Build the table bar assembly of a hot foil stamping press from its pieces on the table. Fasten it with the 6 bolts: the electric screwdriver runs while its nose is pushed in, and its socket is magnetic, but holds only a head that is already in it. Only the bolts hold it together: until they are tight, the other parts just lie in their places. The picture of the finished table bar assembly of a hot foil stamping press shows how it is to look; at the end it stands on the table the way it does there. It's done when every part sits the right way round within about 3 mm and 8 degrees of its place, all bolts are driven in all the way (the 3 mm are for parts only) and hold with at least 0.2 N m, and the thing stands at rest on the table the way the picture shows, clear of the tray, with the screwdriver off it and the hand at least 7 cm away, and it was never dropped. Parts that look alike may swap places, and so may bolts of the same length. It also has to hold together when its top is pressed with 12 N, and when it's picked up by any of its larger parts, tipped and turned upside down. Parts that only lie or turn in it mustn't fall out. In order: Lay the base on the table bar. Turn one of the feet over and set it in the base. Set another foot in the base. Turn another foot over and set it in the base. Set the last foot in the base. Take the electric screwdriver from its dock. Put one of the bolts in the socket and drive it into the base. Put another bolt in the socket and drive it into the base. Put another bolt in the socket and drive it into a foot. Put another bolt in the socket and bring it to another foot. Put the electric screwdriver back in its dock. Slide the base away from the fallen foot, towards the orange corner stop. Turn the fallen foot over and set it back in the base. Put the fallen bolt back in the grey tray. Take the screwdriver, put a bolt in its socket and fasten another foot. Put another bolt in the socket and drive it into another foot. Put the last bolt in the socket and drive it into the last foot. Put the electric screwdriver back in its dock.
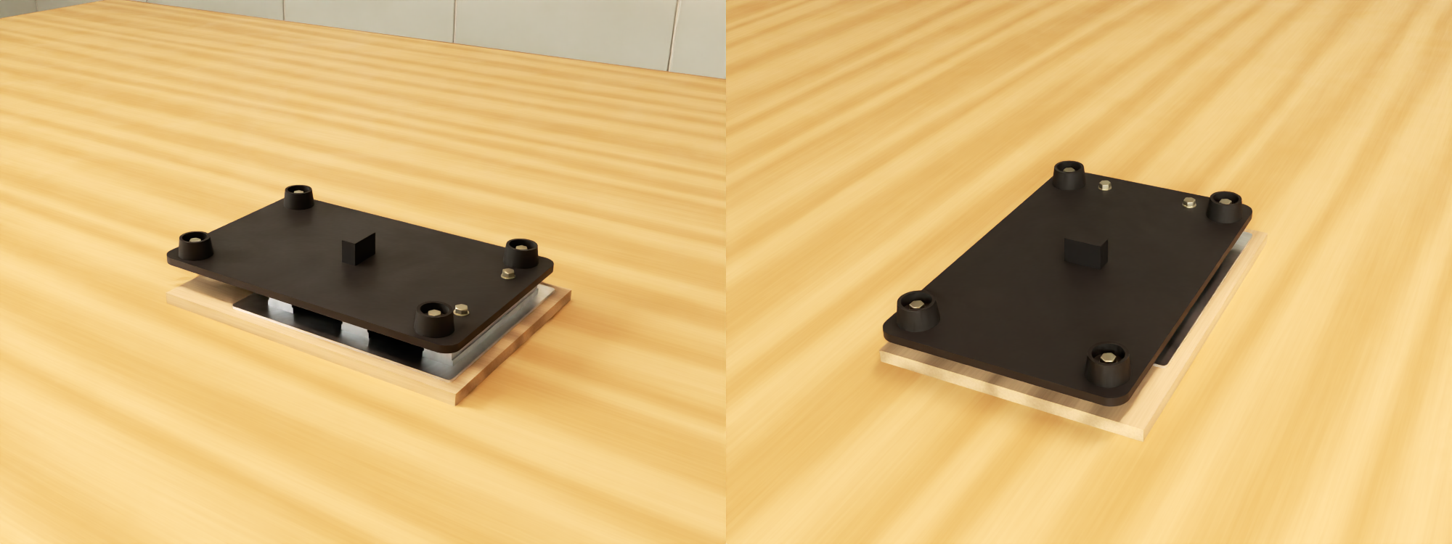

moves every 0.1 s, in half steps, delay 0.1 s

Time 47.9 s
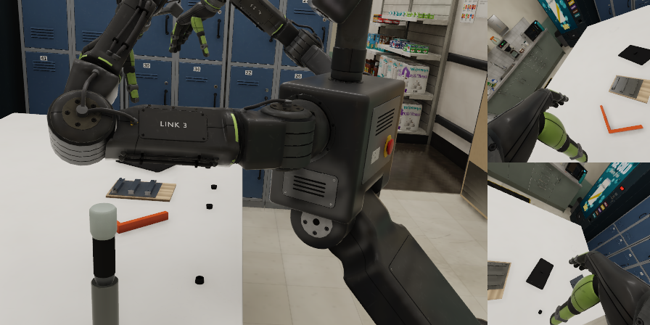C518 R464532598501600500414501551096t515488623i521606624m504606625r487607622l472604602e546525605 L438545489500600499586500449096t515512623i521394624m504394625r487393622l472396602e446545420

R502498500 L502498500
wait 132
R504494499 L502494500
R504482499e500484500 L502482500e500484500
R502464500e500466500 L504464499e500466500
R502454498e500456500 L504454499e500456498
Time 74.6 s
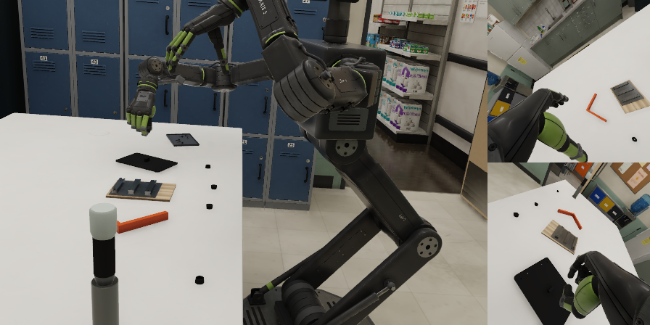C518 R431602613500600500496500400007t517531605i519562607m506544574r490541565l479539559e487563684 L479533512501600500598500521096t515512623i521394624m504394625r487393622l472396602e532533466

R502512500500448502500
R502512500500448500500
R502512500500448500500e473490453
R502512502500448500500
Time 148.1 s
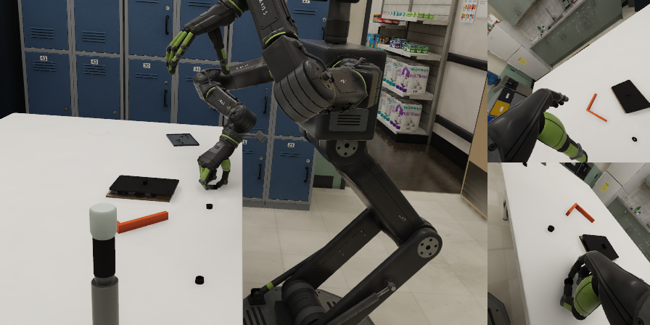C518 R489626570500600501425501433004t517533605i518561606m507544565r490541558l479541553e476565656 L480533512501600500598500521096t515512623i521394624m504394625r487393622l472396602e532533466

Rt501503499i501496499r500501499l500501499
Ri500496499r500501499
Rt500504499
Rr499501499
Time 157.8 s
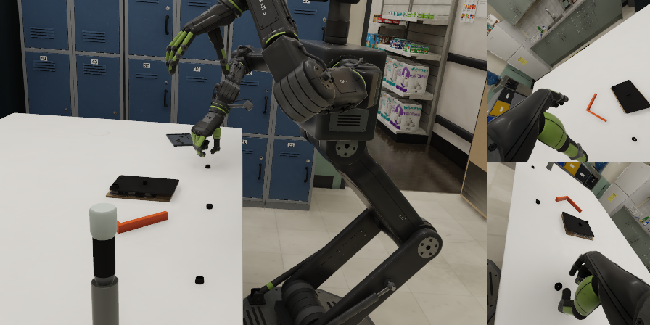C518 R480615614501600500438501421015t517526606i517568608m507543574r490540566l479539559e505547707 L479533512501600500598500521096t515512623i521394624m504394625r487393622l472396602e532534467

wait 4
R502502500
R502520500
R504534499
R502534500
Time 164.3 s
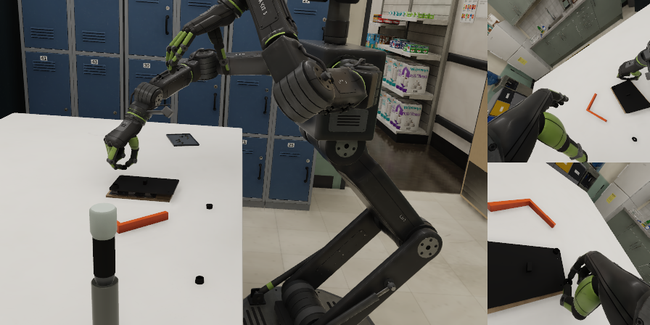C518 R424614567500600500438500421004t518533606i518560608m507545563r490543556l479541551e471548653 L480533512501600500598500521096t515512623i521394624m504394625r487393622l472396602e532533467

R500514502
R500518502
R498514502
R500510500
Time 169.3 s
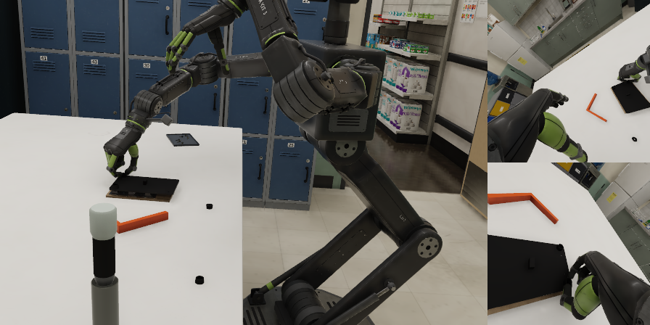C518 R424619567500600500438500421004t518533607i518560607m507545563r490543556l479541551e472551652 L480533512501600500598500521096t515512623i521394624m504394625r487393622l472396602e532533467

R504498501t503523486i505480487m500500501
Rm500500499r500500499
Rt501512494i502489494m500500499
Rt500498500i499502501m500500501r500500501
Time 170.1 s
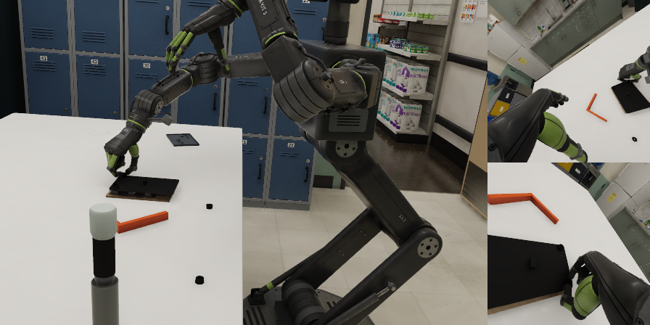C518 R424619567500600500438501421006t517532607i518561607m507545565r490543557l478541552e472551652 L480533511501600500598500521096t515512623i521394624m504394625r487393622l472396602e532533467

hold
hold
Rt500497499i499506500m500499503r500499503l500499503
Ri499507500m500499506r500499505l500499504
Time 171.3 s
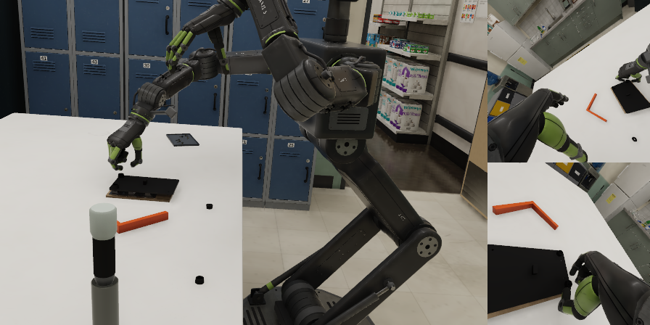C518 R428613565500600500438500421015t517526606i517569607m507544574r490541566l478539559e471547653 L480533512501600500598500521096t515512623i521394624m504394625r487393622l472396602e532533466

R583484458
R589484455e496492474
R591488457
R595494458
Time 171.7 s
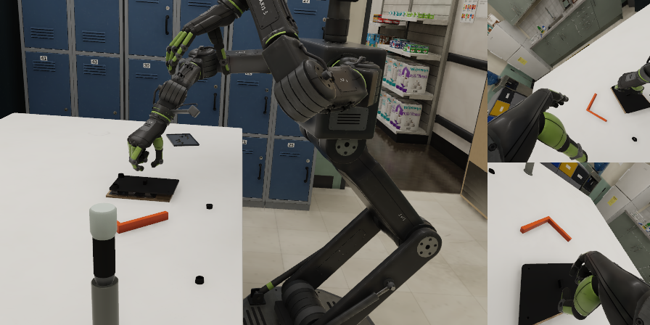C518 R448609554500600500438500421015t517526606i517568608m507544574r490541566l478539559e471546648 L480533512501600500598499521096t515512623i521394624m504394625r487393622l472396602e532533466

R593500458
R587508455e501512449
R583512456
R581514462
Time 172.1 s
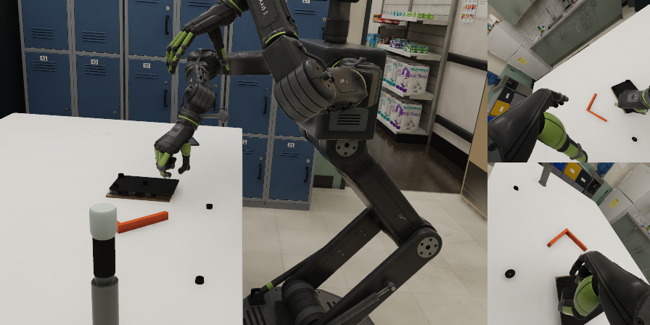C518 R465610545500600500438500422015t517526606i517568608m507544574r490541566l478539559e471548640 L480533512500600500598500521096t515512623i521394624m504394625r487393622l472396602e532533466

R574512469
R563510477
R550508481e507510465
R538508484
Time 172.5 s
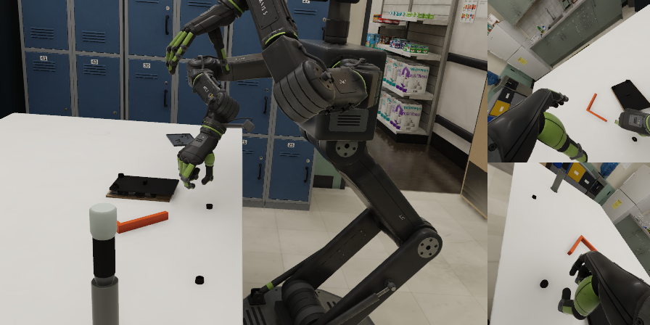C518 R481613538500600501438501421015t517526606i517568608m507544574r490541566l478539559e472552630 L480533511501600500598500521096t515512623i521394624m504394625r487393622l472396602e532533467

R523504491
R512500498
hold
hold
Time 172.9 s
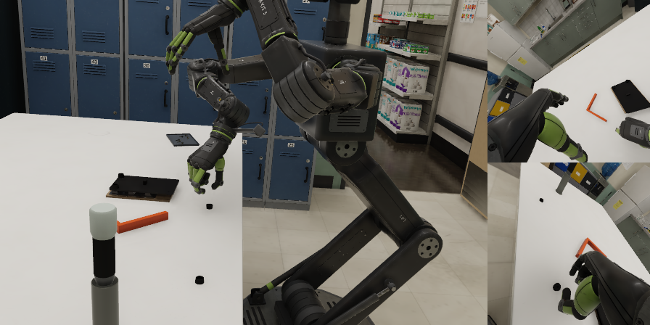C518 R486614535500600501438501421015t517526606i517568608m507544574r490541566l478539559e473553625 L480533511501600500598500521096t515512623i521394624m504394625r487393622l472396602e532533467

R500498502
hold
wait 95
R502502502505498507500
R502506500510498517500
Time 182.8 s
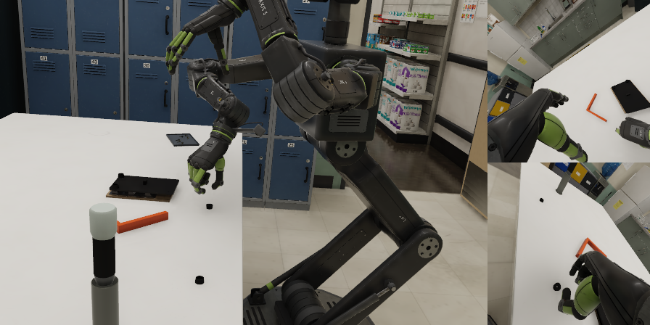C518 R486614535500600501438501421015t517526606i517568608m507544574r490541566l478539559e473553625 L480533511501600500598500521096t515512623i521394624m504394625r487393622l472396602e532534467

R504508499516496524500
R504508501520496529500e518512453
R504512501525496535500e525532450
R504514501528494538500e531540447
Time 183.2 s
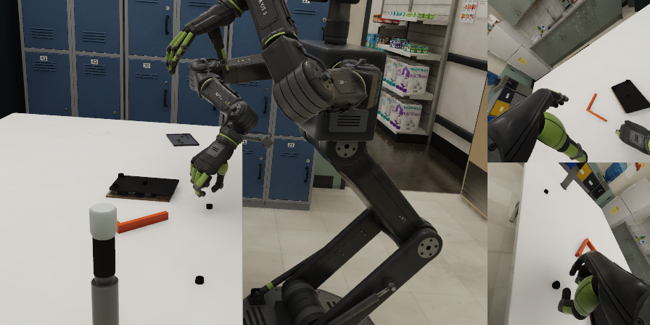C518 R486616535484598512440500420015t517526606i517568608m507544574r490541566l478539559e475553618 L480533511501600500598500521096t515512623i521394624m504394625r487393622l472396602e532533467

R506516501528494540500e535542449
R506516501526496539500e538542452
R504514501523496535500e534536459
R503512504518496530500e530530469
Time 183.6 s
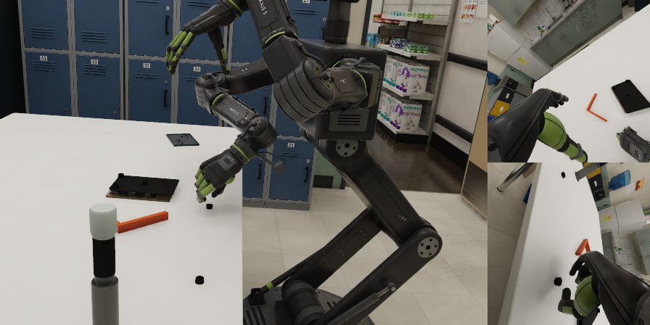C518 R486619536456585531443501418015t517526606i517568608m507544574r490541566l478539559e482562607 L480533511501600500598500521096t515512623i521394624m504394625r487393622l472396602e532533467

R503510504513496522500e523524478
R502510502508498515500
R502516502505498507500e514524496
R500518502t500504500i500496500
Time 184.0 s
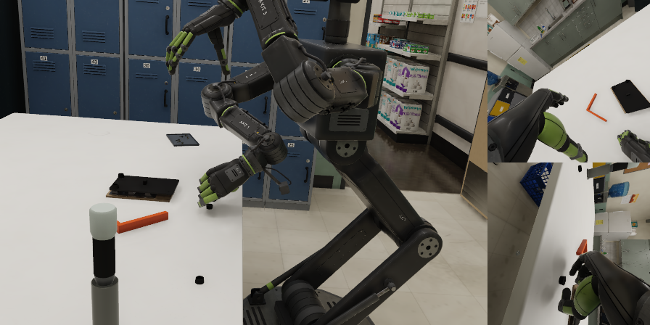C518 R485622536441571539445500416015t517526606i517568608m507544574r490541566l478539559e488569602 L480533512501600500598500521096t515512623i521394624m504394625r487393622l472396602e532533467

R500512502t500502499i501498499
Rt500504499i501496498m500500497r500500497l501501498
R502500502t500503499i501496499
Rm500500497r500500497l501501497
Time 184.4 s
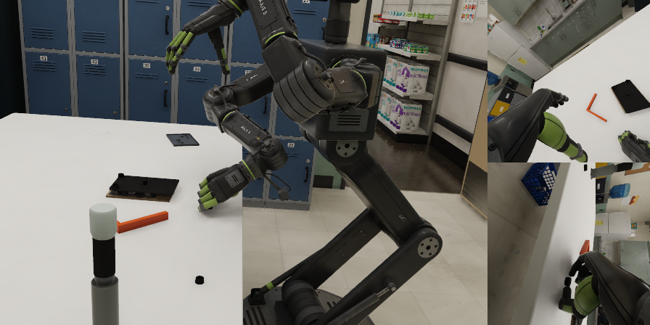C518 R485625536441571539446501416011t517529605i518566607m507544573r490541565l479539558e489570602 L480533512501600500598500521096t515512623i521394624m504394625r487393622l472396602e532533467

Rt500502500m500500497r500500497
Rt500502500i500497500m500500497l500500498
Rt500503499i500497499m500500497r500500497l500500498
Ri500496499m500500497l500500498
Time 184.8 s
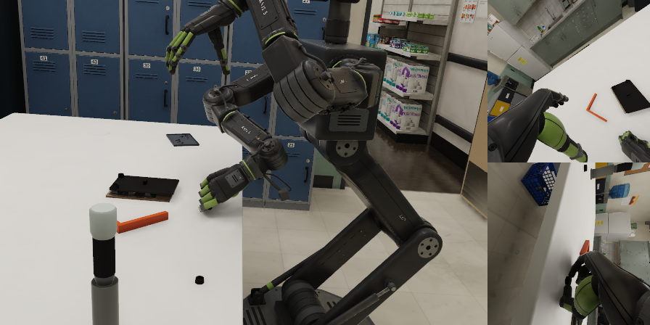C518 R485625536441571539446501416006t517532605i518563607m507544568r490541561l479540555e489570602 L480533511501600500598500521096t515512623i521394624m504394625r487393622l472396602e532533467

Rt501503499m500500497r500501497l500500498
Rm500500497l500500498
Rr500501498l500501498
Ri501496499m500501498r500501498
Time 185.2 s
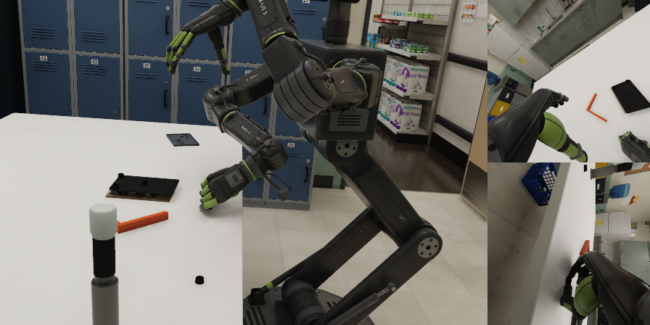C518 R485625536441571539446501416005t518534605i518562607m507544565r490541558l479540553e489570602 L480533511501600500598500521096t515512623i521394624m504394625r487393622l472396602e532533467

hold
Rr500501499l500501499
Rt500503500
R501498504498500498500e501510506
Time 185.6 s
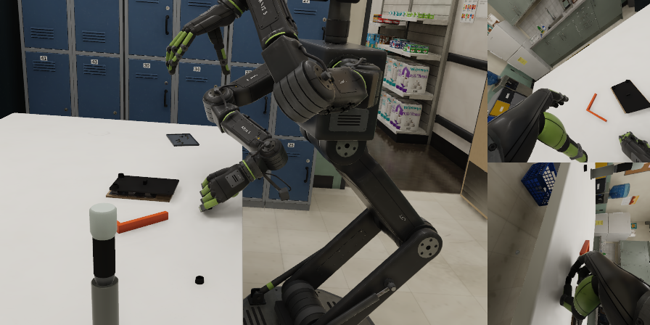C518 R485625536441571539446501416005t518534605i518562607m507545563r490542556l479541551e489570602 L480533511501600500598500521096t515512623i521394624m504394625r487393622l472396602e532533467

R501492504493500491500e497520523
R500488502487500482500i500495499e495530537
R500488502482500472500e499542547
R500492502479500467500t500504498e500544555
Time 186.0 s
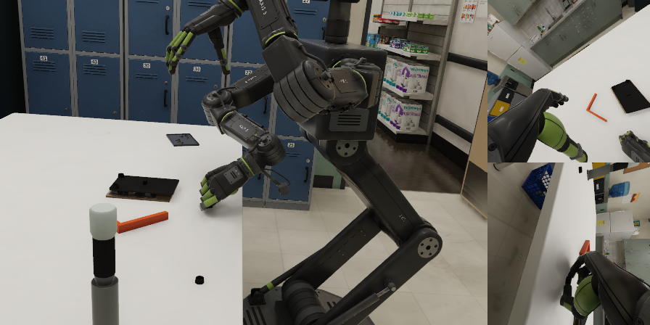C518 R485624536446577535446500416005t518533606i518561607m507545563r490543556l479542551e488574607 L480533511500600500598500521096t515512623i521394624m504394625r487393622l472396602e532533467

R498492502477500463500i501496498
R498494502476500461500
R499496504474500459500
R501498504472500460500
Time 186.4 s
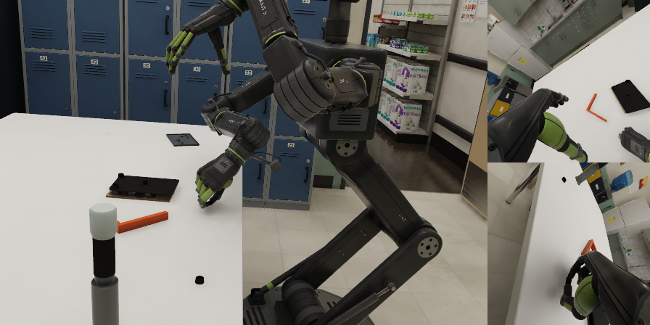C518 R486623536470593520446501416004t517534606i518561607m507545563r490543556l479542551e487581619 L480533512501600500598500521096t515512623i521394624m504394625r487393622l472396602e532533467

R501500504474500459500
R499500504474500459500
R499500504474500459500
R499502504474500459500
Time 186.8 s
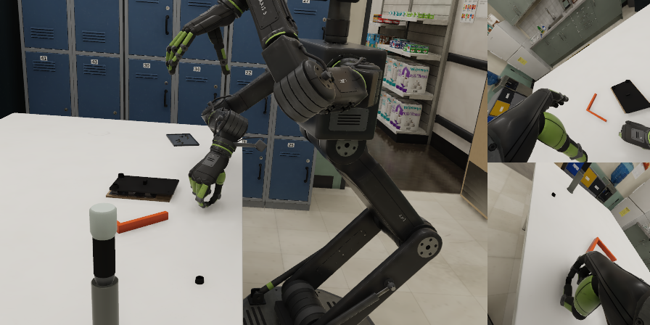C518 R487624535501600500446501416004t517534606i518561607m507545563r490543556l479542551e487586631 L480533512501600500598500521096t515512623i521394624m504394625r487393622l472396602e532533467

R499502504474500459500
R499504504474500461500
R498508502477500467500
R498508502482500472500e519522520
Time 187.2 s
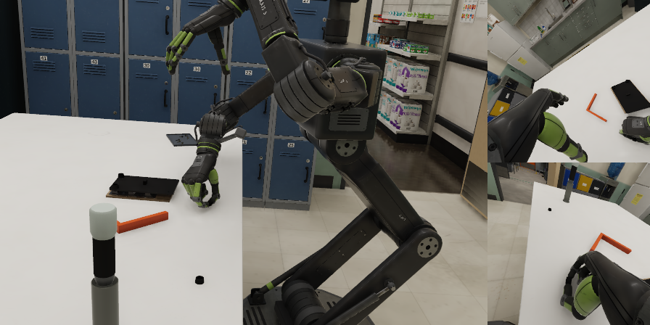C518 R488624535534592479446500416004t517534606i518561607m507545563r490543556l479542551e491591642 L480533512501600500598500521096t515512623i521394624m504394625r487393622l472396602e532533466

R500506502487500478500
R503504504492500485500
hold
R500500502t500502499i500498499
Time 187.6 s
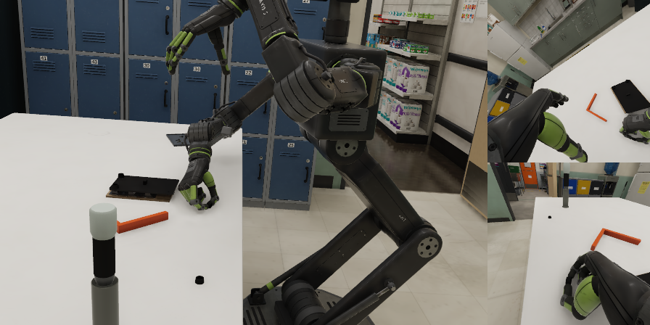C518 R488625535546584471446501416004t517534606i518561607m507545563r490543556l479542551e493594644 L480533511501600500598500521096t515512623i521394624m504394625r487393622l472396602e532533466

Rt500501500i500499500
Rt500498500i500502500
R502498502t500497500i500503500
hold
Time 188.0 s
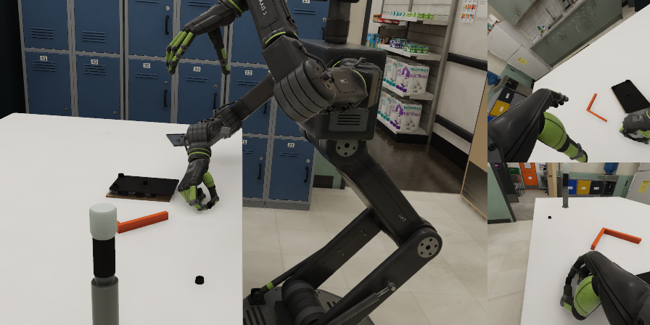C518 R488626535546584471446501416006t517533606i518562608m507545563r490543556l479542551e493594644 L480533511501600500598500521096t515512623i521394624m504394625r487393622l472396602e532533466

Ri500501500
Rt500496500i499504500m500499505r500500503l500498504
Rm500499506r500499504l500499503
Rt500497501m500500506r500498507l500498505
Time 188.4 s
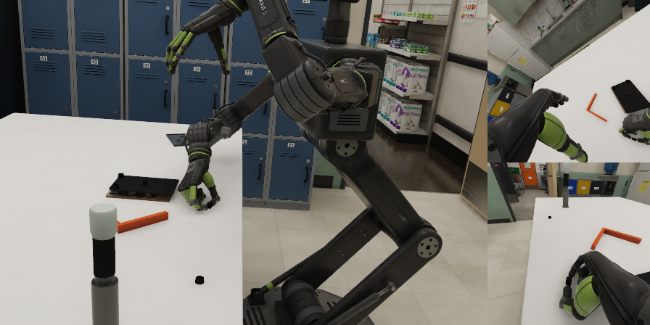C518 R488626535546584471446501416011t517529606i518565608m507544564r490543557l479541552e493594644 L480533511501600500598500521096t515512623i521394624m504394625r487393622l472396602e532533466

Rm500500506r500499504l500499503
Ri500501500m499500505r499501503
Rt500499500r500499503l501500504
Rm500500502r500500502l500500502
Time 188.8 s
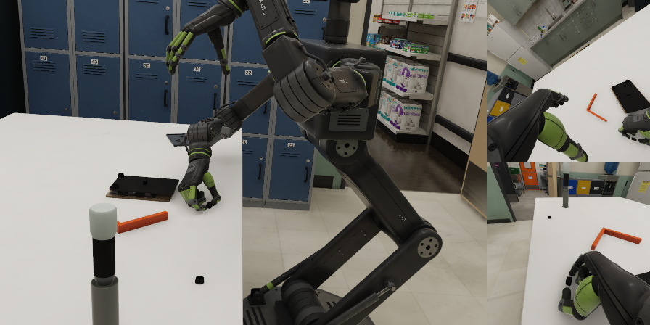C518 R488626535546584471446501416014t517526606i517568607m506544572r490541563l478540556e493594644 L480533512501600500598500521096t515512623i521394624m504394625r487393622l472396602e532533466

Rr500500502l500500502
Rr500500501
Rr500499502
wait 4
R500496502503500506500
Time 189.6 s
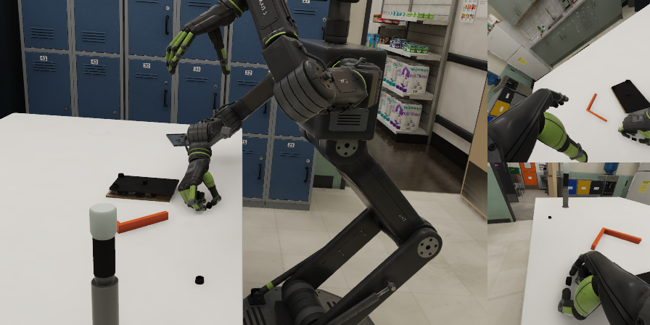C518 R488626535546584471446501416015t517526606i517568607m506544574r490540567l478539559e493594644 L480533512501600500598500521096t515512623i521394624m504394625r487393622l472396602e532533466

R500496502508500515500
R502494500514500524500r500500499
R504492499518500530500
R506494499521500535500
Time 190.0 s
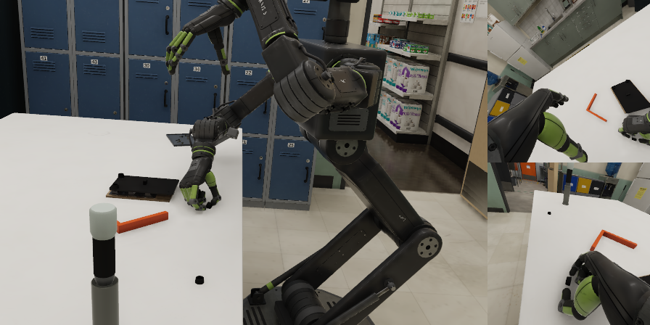C518 R488625535534591478446500416015t517526606i517568607m506544574r490540566l478539559e492593642 L480533512501600500598500521096t515512623i521394624m504394625r487393622l472396602e532533466

R506496499524500539500
R504494499526500541500
R502496500526500543500
R504496499526500543500
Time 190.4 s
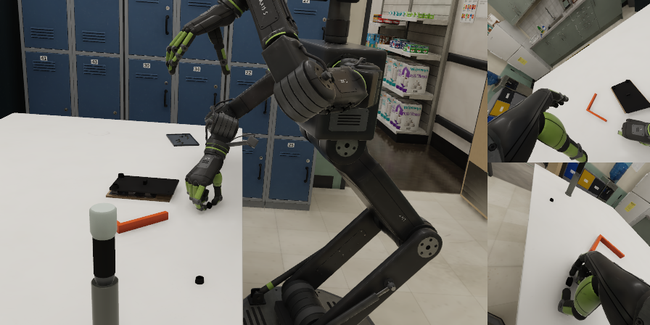C518 R487625535506600497446500416015t517526606i517568607m506544574r490540566l478539559e489590634 L480533511501600500598500521096t515512623i521394624m504394625r487393622l472396602e532533466

R504496499526500541500
R504496499526500541500
R506496499526500543500
R506498499526500541500
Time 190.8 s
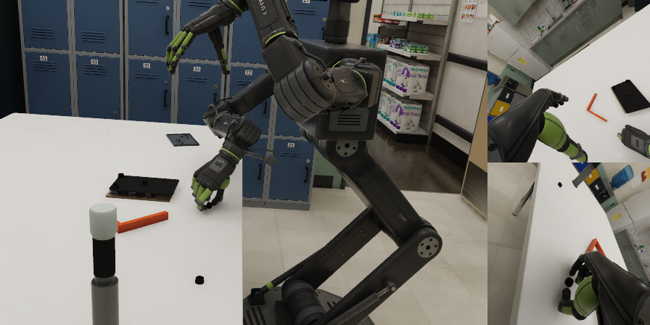C518 R487625535471594519446500416015t517526606i517568607m506544574r490540566l478539559e489585620 L480533511501600500598500521096t515512623i521394624m504394625r487393622l472396602e532533467

R502498500526500541500e521498449
R502500500523500537500e530512457
R506502501519500532500e534518467
R504502501516500524500e527514476
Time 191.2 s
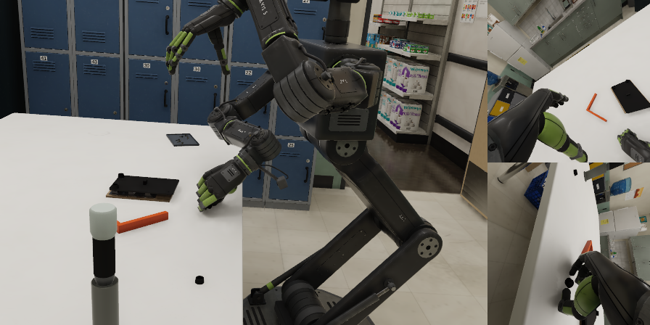C518 R486625536447578534446500416015t517526606i517568607m506544574r490540566l478539559e495586610 L480533511501600500598500521096t515512623i521394624m504394625r487393622l472396602e532533467

R502502502510500517500t500504500i500497500
R502500502506500511500t500502500i500498500e513506490
Rt501504499i501496499m500500497r500501498l501500498
Rt501504499i501496499r500500497
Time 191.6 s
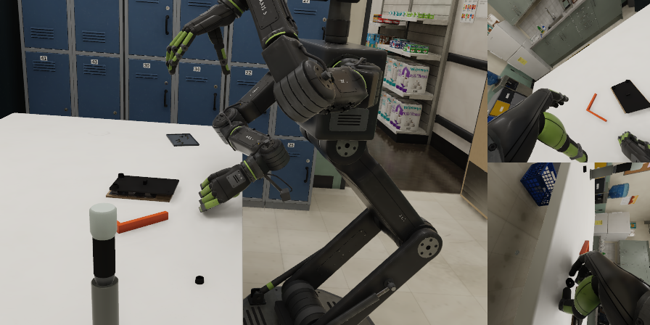C518 R486625536441571539446500416012t517528606i517567607m506544574r490540566l478539559e497588608 L480533512501600500598500521096t515512623i521394624m504394625r487393622l472396602e532533467

Rm500500497r500500497l501500497
Rt500503499i500497499m500500497r500500497
Rt500503499i500497499m500500497r500500497l500500498
Rm500500497r500500497l500500498
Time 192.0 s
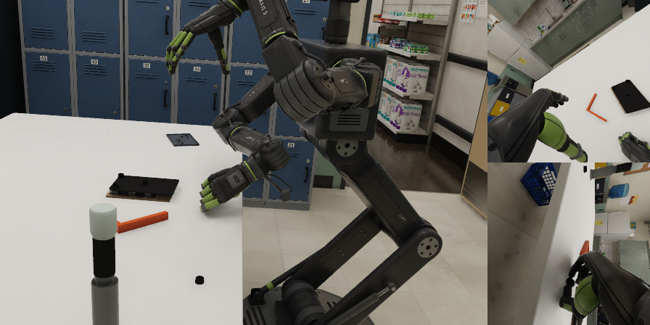C518 R486625536441571539446500416006t517532605i518563606m506544570r490540562l479540556e497588608 L480533511501600500598500521096t515512623i521394624m504394625r487393622l472396602e532533467

Rt500502500i500498500m500500497r500500497l500500498
Ri500497500m500500497r500501497l500501498
Rt500502500m500500497l500501498
Rt501503499i501496499m500500497r500501498l500501498
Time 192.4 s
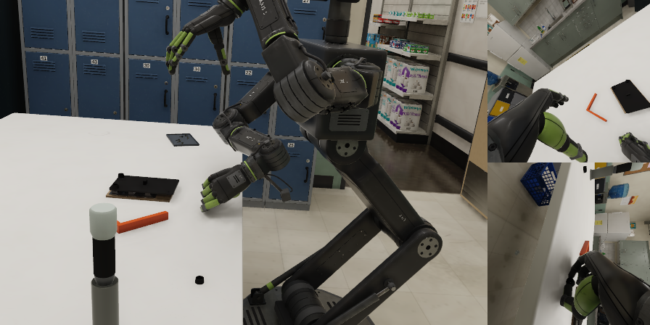C518 R486625536441571538446500416004t517533605i518562607m507544566r490540558l479540553e497588608 L480533511501600500598500521096t515512623i521394624m504394625r487393622l472396602e532533467

Rm500501498
Rm500501498r499501499l500501499
R500498502499500496500
R500494502494500489500r500501499e502512512
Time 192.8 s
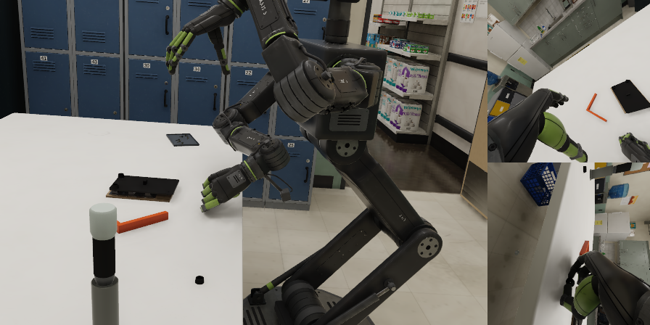C518 R486625536441571538446500416005t518534605i518562607m507545563r490541557l478541551e497588608 L480533511501600500598500521096t515512623i521394624m504394625r487393622l472396602e532533467

R500492502487500482500r500502499
R499490504482500474500i500496498
R498490502479500467500t499504499
R498492502477500463500t500504499e475492538
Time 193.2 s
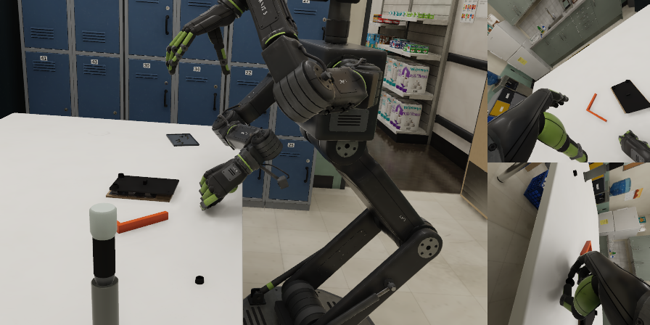C518 R486624535454583530446501416005t518533605i518561607m507545562r490543556l478542551e497590612 L480533512501600500598500521096t515512623i521394624m504394625r487393622l472396602e532533467

R499492504474500461500e460478544
R499494504474500459500e462478548
R499498504474500457500
R501498504474500457500e493510551
